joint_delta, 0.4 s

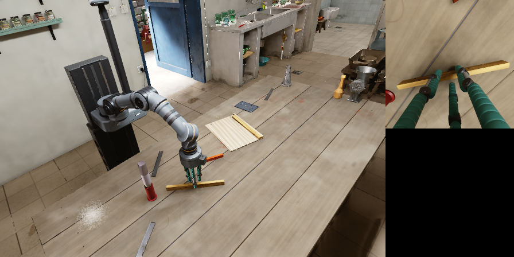R joints 9 -19 62 64 -17 63 3, 685 63 798, 0 0 -100, 17 99 0, 40. Torso joints 720. Base. Camera 1297 -392 1657, -64 50 -58, 67 73 -10

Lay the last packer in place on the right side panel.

R502498512504506477508500 B500500500
